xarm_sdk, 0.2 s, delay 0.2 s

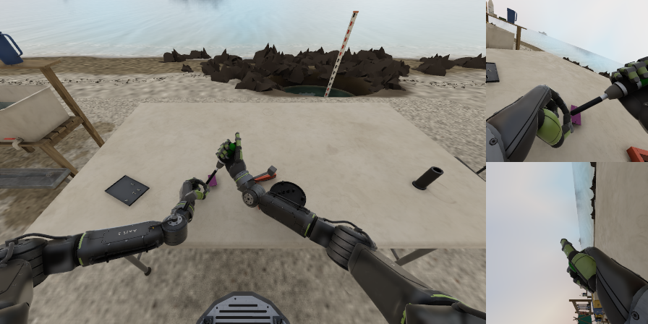R 572 86 212, 18 68 71, 97 0 -24, 0, tips 65 95 80, 22 45 80, 5 36 70, -11 33 67, -29 47 75. L 511 144 42, 65 -56 -52, -71 -69 -15, 0, tips 18 -41 106, 19 -54 107, 7 -45 63, -10 -43 56, -22 -42 51. Base. Head 0 45. Camera 104 2 582, 71 0 -71, 0 -100 0
right.set_servo_cartesian([571.9, 85.7, 212.0, -18.9, -41.3, -77.1])
right.set_gripper_position(0)
right.move_thumb(65.0, 95.2, 79.8)
right.move_index(21.6, 44.6, 80.1)
right.move_middle(4.8, 35.9, 70.0)
right.move_ring(-11.0, 33.3, 67.1)
right.move_little(-28.9, 47.0, 75.5)
left.set_servo_cartesian([511.0, 144.1, 41.8, -163.9, -57.4, -59.8])
left.set_gripper_position(0)
left.move_thumb(18.3, -40.9, 105.9)
left.move_index(18.9, -53.6, 107.2)
left.move_middle(6.5, -44.7, 63.0)
left.move_ring(-10.3, -42.9, 56.1)
left.move_little(-22.1, -42.0, 51.1)
base.move(0.0, 0.0, 0.0)
head.move(0.0, 45.0)

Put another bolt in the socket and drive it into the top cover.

right.set_servo_cartesian([573.0, 84.2, 214.3, -19.0, -41.3, -77.0])
right.move_thumb(64.0, 95.5, 80.1)
right.move_index(21.6, 44.6, 79.2)
right.move_middle(4.8, 36.4, 69.3)
right.move_ring(-11.2, 33.8, 66.5)
right.move_little(-29.0, 47.6, 75.5)
left.set_servo_cartesian([510.8, 144.0, 41.8, -163.9, -57.4, -59.8])
left.move_thumb(18.8, -45.5, 104.5)
left.move_index(20.1, -48.1, 103.2)
left.move_middle(6.5, -45.0, 63.3)
left.move_ring(-10.4, -42.9, 56.4)
left.move_little(-21.6, -41.6, 51.5)
base.move(0.0, -0.1, 0.0)
